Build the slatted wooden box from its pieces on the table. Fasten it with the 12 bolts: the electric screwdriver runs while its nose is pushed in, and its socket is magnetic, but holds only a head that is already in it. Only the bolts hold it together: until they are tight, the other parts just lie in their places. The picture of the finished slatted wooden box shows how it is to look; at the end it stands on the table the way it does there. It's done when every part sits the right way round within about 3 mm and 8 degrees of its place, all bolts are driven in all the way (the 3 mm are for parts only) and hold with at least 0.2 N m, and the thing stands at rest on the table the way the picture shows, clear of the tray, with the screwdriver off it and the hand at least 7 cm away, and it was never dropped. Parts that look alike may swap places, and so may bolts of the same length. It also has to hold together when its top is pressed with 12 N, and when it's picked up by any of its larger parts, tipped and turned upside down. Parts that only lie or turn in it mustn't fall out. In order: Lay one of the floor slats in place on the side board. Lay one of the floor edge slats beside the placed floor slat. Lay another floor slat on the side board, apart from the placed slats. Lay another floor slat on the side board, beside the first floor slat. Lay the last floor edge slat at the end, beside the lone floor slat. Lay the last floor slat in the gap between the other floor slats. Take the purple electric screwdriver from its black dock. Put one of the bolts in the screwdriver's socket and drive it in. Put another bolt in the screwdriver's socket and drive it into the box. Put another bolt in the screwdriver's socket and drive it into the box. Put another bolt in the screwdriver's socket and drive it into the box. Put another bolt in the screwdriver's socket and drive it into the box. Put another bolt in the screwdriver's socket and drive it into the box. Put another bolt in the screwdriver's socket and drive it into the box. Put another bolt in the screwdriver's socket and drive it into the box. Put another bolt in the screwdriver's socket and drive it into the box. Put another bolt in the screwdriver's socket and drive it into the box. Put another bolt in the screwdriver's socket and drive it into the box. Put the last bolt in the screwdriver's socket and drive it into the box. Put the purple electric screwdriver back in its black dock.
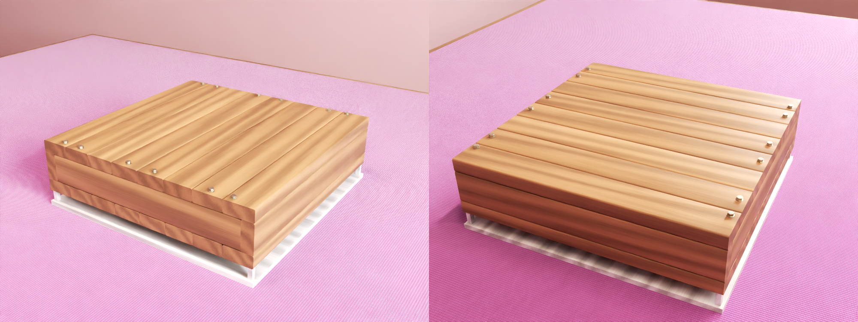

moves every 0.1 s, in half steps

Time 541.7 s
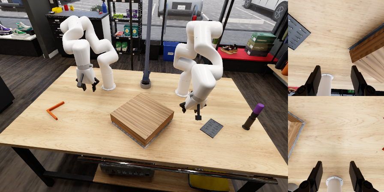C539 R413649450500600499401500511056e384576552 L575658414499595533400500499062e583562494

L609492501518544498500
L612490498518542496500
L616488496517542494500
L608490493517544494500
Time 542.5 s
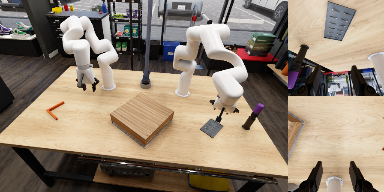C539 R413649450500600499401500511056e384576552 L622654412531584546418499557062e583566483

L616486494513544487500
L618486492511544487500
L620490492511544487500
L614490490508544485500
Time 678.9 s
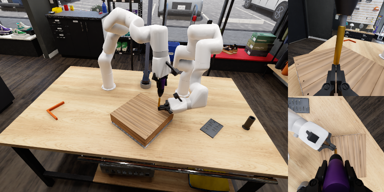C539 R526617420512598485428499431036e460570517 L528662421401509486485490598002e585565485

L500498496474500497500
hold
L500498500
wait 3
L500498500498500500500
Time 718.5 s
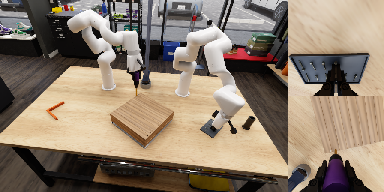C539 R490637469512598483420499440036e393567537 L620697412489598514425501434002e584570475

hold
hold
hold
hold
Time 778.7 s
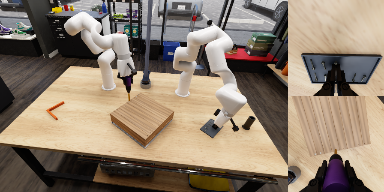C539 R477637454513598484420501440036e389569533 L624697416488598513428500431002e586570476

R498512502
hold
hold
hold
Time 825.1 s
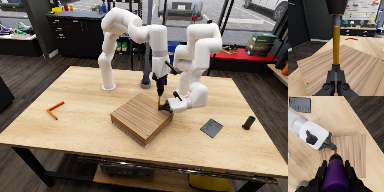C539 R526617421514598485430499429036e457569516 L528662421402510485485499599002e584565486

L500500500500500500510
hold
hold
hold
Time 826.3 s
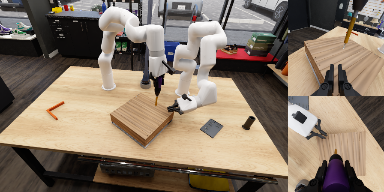C539 R522617422513598485429499430036e453567518 L544665422404524485480480596008e588563491

R421508536500506500500 L592526494565482471500
R408512548502506500500 L590526495567478471500
R403516552502506500500 L588526499567474471500
R401518555502506500500e329506482 L587522501565470469500
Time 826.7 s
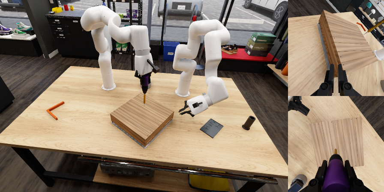C539 R502621432513598484425499434036e424561519 L565671421415552488455442568008e591562496

R399514555502506500500 L589524501563466467500
R397514553502508502500 L586526497559464468500
R399512551502508502500e384536526 L590526497557460468500
R410514546500506502500 L590528497553456466500
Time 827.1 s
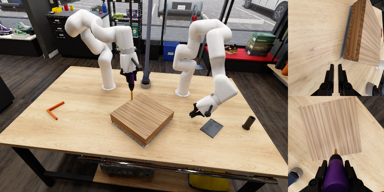C539 R481624443512598484422499438036e395567520 L584676421432573494428435525008e592561498

R425516536 L590528497551454465500
R447518528502504502500 L586526495547452465500
R465516516 L588524497544448463500
R485510506 L588524499540446464500
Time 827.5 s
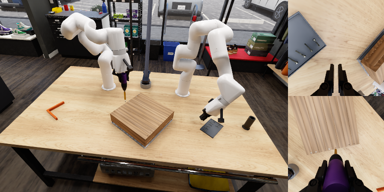C539 R471628447511598484420499439036e383572526 L602681420454589500414455477008e592562496

R496506502500500500500 L591524501536444462500e490506477
L592524498532442460500
L580528500528448463500
L572534500525452465500
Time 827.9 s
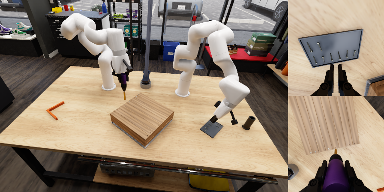C539 R471629447512598484420499440036e383572527 L621686420477597507423487437008e590564489

L551536503517464474500
L536534502512476483500
L518530502507486489500
L506522501
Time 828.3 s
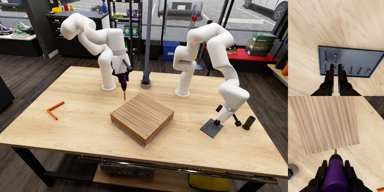C539 R471629447511598484420499440036e383572527 L627693420487598512434500425008e587567481

L502512500
hold
hold
hold
hold
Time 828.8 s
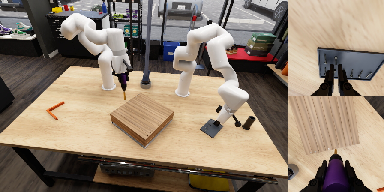C539 R471629447511598484420499440036e383572527 L628694420487598512434500425008e587567480

hold
hold
hold
hold
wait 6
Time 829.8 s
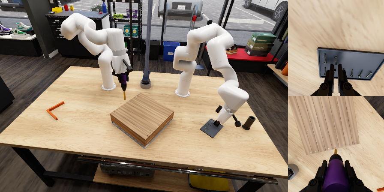C539 R471629447511598484420499440036e383572527 L628694420487598512434500425008e587567480

Re514490517
Re534478541
Re550474551
Re552476551
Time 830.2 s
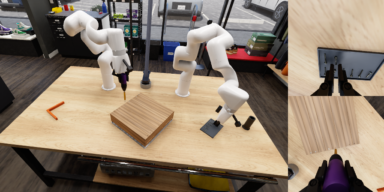C539 R471629448511598484420499439036e389569533 L628694420487598512434500425008e587567480

Re551480547
Re551484543
Re542488532
hold
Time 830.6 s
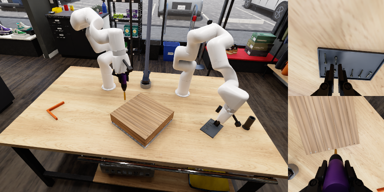C539 R471629447511598484420499439036e399565542 L628694420487598512434500425008e587567480

hold
hold
hold
hold
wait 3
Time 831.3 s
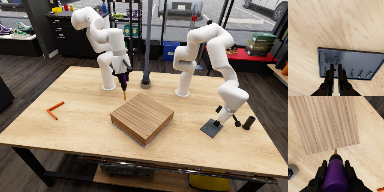C539 R471629447511598484420499439036e400565542 L628694420487598512434500425008e587567480

hold
hold
hold
hold
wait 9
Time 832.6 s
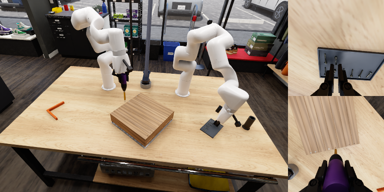C539 R471629447511598484420499440036e400565542 L628694420487598512434500425008e587567480

hold
R500498498
R504502496
R506506495
R504510498
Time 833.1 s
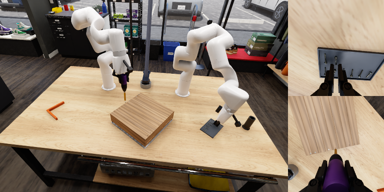C539 R471630447511598484420499439036e400565542 L628694420487598512434500425008e587567480

R500510500
R498508502
R500506500
R500502500
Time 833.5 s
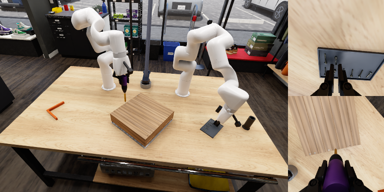C539 R471632447511598484420499440036e400565542 L628694420487598512434500425008e587567480

R500504500
R500504500
R500506500
R500510500
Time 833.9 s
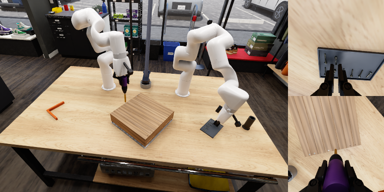C539 R472633447511598484420499439036e401565542 L628694420487598512434500425008e587567480

R500508498
hold
R500500500
R500498500
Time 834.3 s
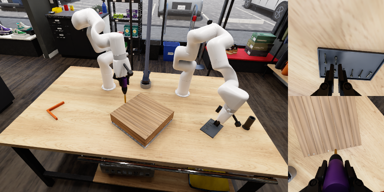C539 R471635447511598484420499440036e401565541 L628694420487598512434500425008e587567480

hold
hold
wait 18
L500502500
L502504498
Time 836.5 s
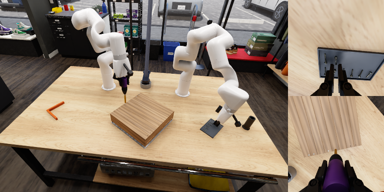C539 R471635447511598484420499440036e401565541 L628694420487598512434500425008e587567480

L504508496500498500500
L504508496
L502508498
L502506498
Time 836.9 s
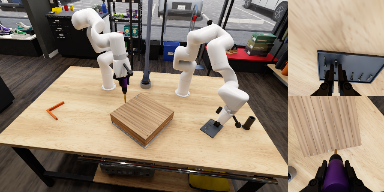C539 R471635447511598484420499440036e401565541 L628695420487598512434500425008e586569478

L502506500
L502506500
L500506500
L500506498
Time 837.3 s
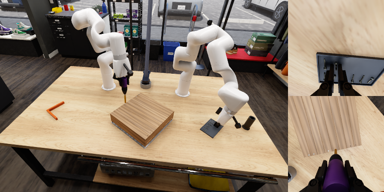C539 R471635447511598484420499440036e401565541 L628697420487598512434500425008e586569477

hold
L500500500
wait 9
R500500500 L502500500500500500495
R498506500
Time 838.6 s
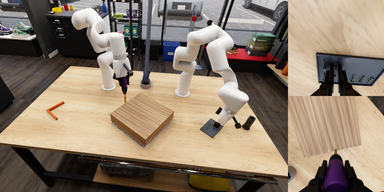C539 R471635447511598484420499440036e401565541 L628697419487598511434500425008e586569477

R498512502 L502500500500500500492
R498514502
R500512502
R500516502
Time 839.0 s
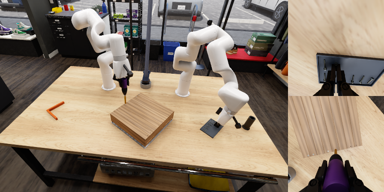C539 R471637447512598484420500440036e401565541 L629697419487598511434500425002e586569476

R500518504
R500516504
hold
hold
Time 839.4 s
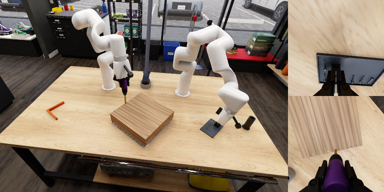C539 R472637447511598484420499440036e401564541 L629697419487598511434500425002e586569476

hold
hold
hold
hold
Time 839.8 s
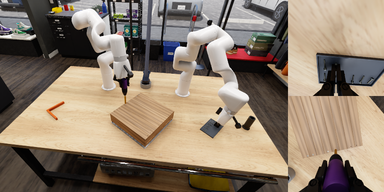C539 R472637447511598484420499440036e401564541 L629697419487598511434500425002e586569476

hold
hold
hold
hold
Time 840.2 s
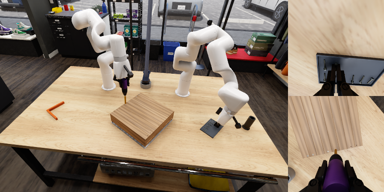C539 R472638447511598484420499440036e401564541 L629697419487598511434500425002e586569476

hold
hold
hold
hold
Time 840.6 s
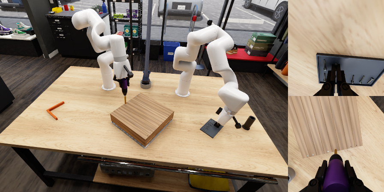C539 R472638447511598484420499440036e401564541 L629697419487598511434500425002e586569476

hold
hold
hold
hold
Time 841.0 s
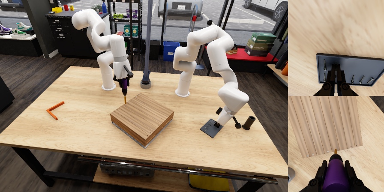C539 R472638447511598484420499440036e401564541 L629697419487598511434500425002e586569476

hold
hold
L502498500
R498512502 L506498497498500498500
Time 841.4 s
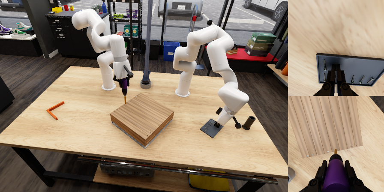C539 R472638447511598484420499440036e401564541 L629697419487598512434500425002e586569476

L508498495495500492500
L506502497491500489500
R500510502 L500504498486500485500
L498508502484500484500
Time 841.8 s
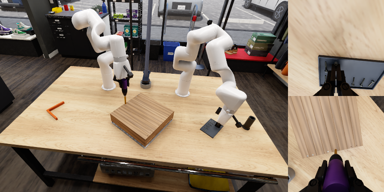C539 R471638447511598484420499440036e401564541 L630697419494600505434500425002e586568479

L496510502488500485500
R498510502 L498512502
R498512502 L498510500
hold
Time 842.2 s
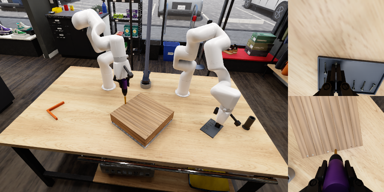C539 R471638447511598484420499440036e401564541 L630697418500600500434500425002e585567481

L496504502
L496496502500502502500
R498512502 L486484503499508506500
L474468503495516511500
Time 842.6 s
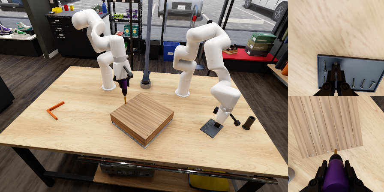C539 R471638447512598484420499440036e401564541 L629696419499600499433499426002e586566483

L452464505494528519500
L432466507491540529500
R498512502 L418466505486550536500
L412466503480556540500
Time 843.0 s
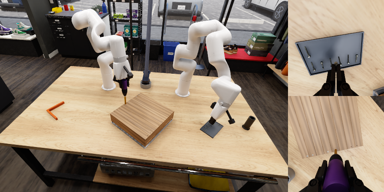C539 R471639447512598484420500440036e401564541 L618690420484599496419484443002e591562494

R498512502 L404464502476558541500
L402464504470558541500
L400464504466558542500
R498512502 L398468507462554542500
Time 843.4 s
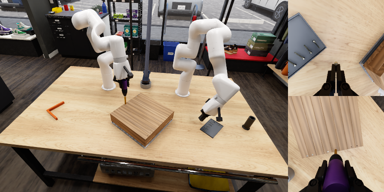C539 R471639447512598484421500439036e401564541 L596682421451587491414450491002e593561500

L398468505458550541500
L402468506454548541500
L402466506450546539500
L400466506446540540500
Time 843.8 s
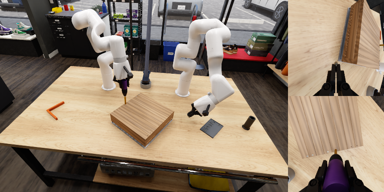C539 R471639447512598484420500439036e401564541 L578676422428569489432434532002e593561501

L398464505444536538500
L396464505440532538500
L396464505438528539500
L396470509440522538500
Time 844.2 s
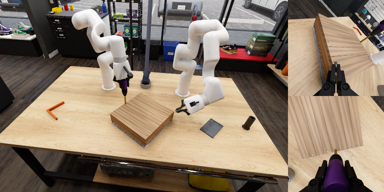C539 R471639447512598484420500440036e401564541 L554668423409538487466445576002e590562496

L402472504445516536500
L410478503455510531500
L422482500466508524500
L438490498480504516500e471512473
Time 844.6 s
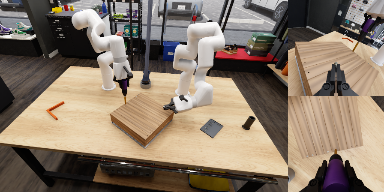C539 R471639447512598484420500440036e401564541 L535663424402513487484468593002e585564488

L455494495491502509500
L471500495
L487500493
hold
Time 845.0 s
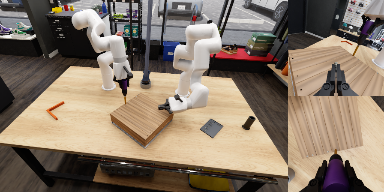C539 R471639447512598484420500440036e401564541 L528662423401509488486471595002e582565485

hold
hold
hold
hold
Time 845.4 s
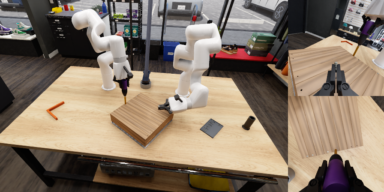C539 R471639447512598484420500440036e401564541 L529662423401509488486471595002e582565485

hold
hold
hold
L500500500498500500500
